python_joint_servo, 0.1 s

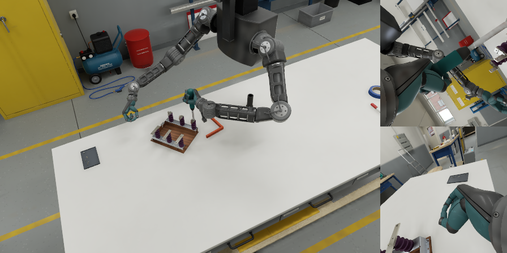R joints 37 22 -25 51 83 -44 7, 696 -191 117, 1 82 -58, 98 -11 -14, 0, tips 18 39 106, 20 50 107, 7 43 70, -10 41 62. L joints 31 47 -56 111 -43 37 3, 449 -11 292, 61 -79 -5, 79 61 2, 0, tips 36 -63 103, 20 -35 71, 5 -34 70, -9 -32 64. Torso joints 427. Base. Camera 1082 1091 1340, -36 -60 -71, -80 59 -8
right.servo_j([0.643, 0.380, -0.444, 0.885, 1.448, -0.776, 0.128])
right.gripper.move(0.000)
right.move_thumb(0.018, 0.039, 0.106)
right.move_index(0.020, 0.050, 0.107)
right.move_middle(0.007, 0.043, 0.070)
right.move_ring(-0.010, 0.041, 0.062)
left.servo_j([0.543, 0.820, -0.985, 1.931, -0.742, 0.650, 0.055])
left.gripper.move(0.000)
left.move_thumb(0.036, -0.063, 0.103)
left.move_index(0.020, -0.035, 0.071)
left.move_middle(0.005, -0.034, 0.070)
left.move_ring(-0.009, -0.032, 0.064)
torso.move(0.427)
base.move(0.000, 0.000, 0.000)

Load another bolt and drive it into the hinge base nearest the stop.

right.servo_j([0.642, 0.381, -0.444, 0.887, 1.448, -0.776, 0.129])
right.move_thumb(0.018, 0.040, 0.105)
right.move_index(0.020, 0.048, 0.106)
right.move_middle(0.007, 0.044, 0.070)
left.servo_j([0.532, 0.818, -0.983, 1.921, -0.738, 0.657, 0.040])
left.move_thumb(0.035, -0.065, 0.102)
left.move_index(0.021, -0.044, 0.057)
left.move_middle(0.005, -0.045, 0.057)
left.move_ring(-0.010, -0.042, 0.055)
